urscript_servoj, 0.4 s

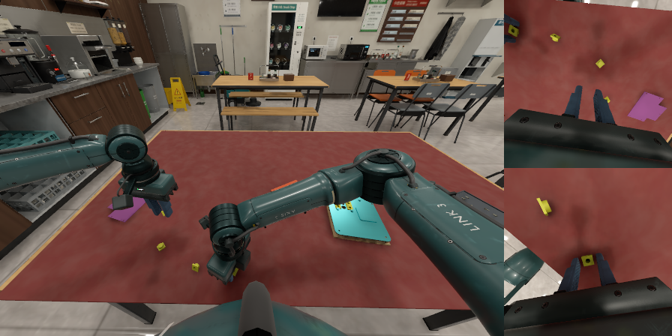R joints 84 4 -106 107 -101 76 42, 302 55 20, 1 1 -100, 90 -44 1, 30. L joints 93 61 -94 118 91 -89 -132, 399 250 133, 0 0 -100, 15 99 0, 23. Torso joints 325. Base. Camera 116 2 506, 79 2 -61, 2 -100 0
servoj([1.4667, 0.0745, -1.8464, 1.8740, -1.7624, 1.3299, 0.7256]) # right
rq_move(184) # right
servoj([1.6262, 1.0632, -1.6331, 2.0558, 1.5855, -1.5453, -2.3027]) # left
rq_move(202) # left
set_torso([0.325])
set_base([0.000, 0.000, 0.0000])

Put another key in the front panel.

rq_move(217) # right
